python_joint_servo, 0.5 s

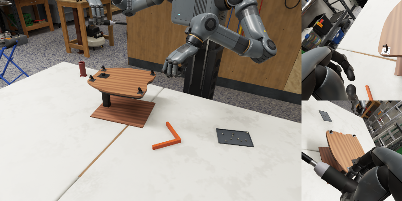R joints 6 62 24 114 101 -100 -39, 456 -386 1143, 0 1 -100, 40 92 0, 27, tips 17 23 123, 25 66 125, 6 67 125, -14 67 121. L joints 22 45 -19 118 42 -79 20, 581 205 1042, 0 1 -100, -94 35 0, 0, tips 17 -35 107, 25 -58 109, 6 -44 75, -13 -40 67. Torso joints 741. Base. Camera 1218 598 1406, -66 -53 -54, -64 77 2
right.servo_j([0.113, 1.091, 0.414, 1.983, 1.767, -1.742, -0.681])
right.gripper.move(0.027)
right.move_thumb(0.017, 0.023, 0.123)
right.move_index(0.025, 0.066, 0.125)
right.move_middle(0.006, 0.067, 0.125)
right.move_ring(-0.014, 0.067, 0.121)
left.servo_j([0.378, 0.782, -0.333, 2.056, 0.727, -1.380, 0.355])
left.gripper.move(0.000)
left.move_thumb(0.017, -0.035, 0.107)
left.move_index(0.025, -0.058, 0.109)
left.move_middle(0.006, -0.044, 0.075)
left.move_ring(-0.013, -0.040, 0.067)
torso.move(0.741)
base.move(0.000, 0.000, 0.000)

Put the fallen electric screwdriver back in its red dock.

right.servo_j([0.287, 1.093, 0.222, 1.944, 1.755, -1.715, -0.681])
right.gripper.move(0.012)
right.move_thumb(0.022, 0.061, 0.108)
right.move_index(0.023, 0.045, 0.117)
right.move_middle(0.006, 0.057, 0.121)
right.move_ring(-0.015, 0.063, 0.120)
left.servo_j([0.236, 0.847, -0.207, 2.134, 0.737, -1.377, 0.372])
left.move_index(0.025, -0.057, 0.109)
left.move_middle(0.006, -0.044, 0.074)
left.move_ring(-0.013, -0.041, 0.067)
base.move(0.000, 0.000, -0.031)
